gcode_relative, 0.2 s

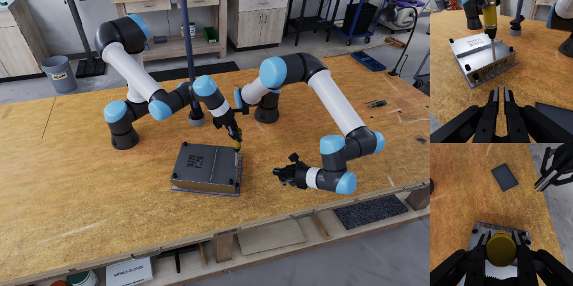R 453 99 262, 8 47 -88, 98 -19 -1, 36. L 611 230 160, -74 -45 -50, -52 85 0, 8. Camera 1235 -184 999, -71 17 -69, 25 97 -2

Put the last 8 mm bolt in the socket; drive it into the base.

T1 G91 G1 X-0.3 Y-0.2 Z-0.5 A0.0 B0.0 C0.0 S26.2
T2 G91 G1 X0.0 Y0.0 Z0.0 A0.0 B0.0 C0.0 S9.0
